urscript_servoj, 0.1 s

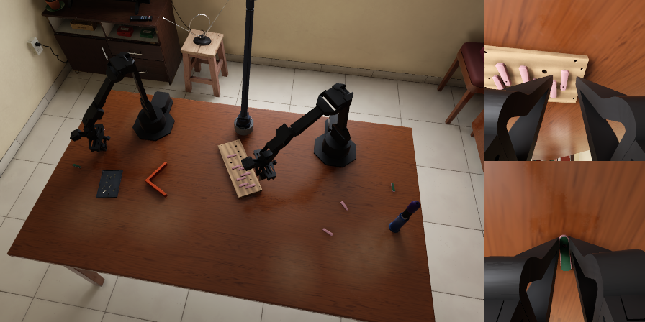R joints -44 1 134 0 46 32, 259 -662 12, 0 1 -100, 97 24 0, 10. L joints 52 11 107 2 47 173, 326 126 76, 15 -22 -96, 84 54 1, 26. Camera 1114 200 1395, -54 -10 -83, -18 98 -1
servoj([-0.7717, 0.0166, 2.3353, 0.0043, 0.7952, 0.5566]) # right
rq_move(217) # right
servoj([0.9025, 0.1911, 1.8606, 0.0305, 0.8239, 3.0191]) # left
rq_move(153) # left

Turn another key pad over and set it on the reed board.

servoj([-0.7717, 0.0093, 2.3347, 0.0042, 0.8103, 0.5566]) # right
rq_move(255) # right
servoj([0.9025, 0.1871, 1.8570, 0.0299, 0.8423, 3.0191]) # left
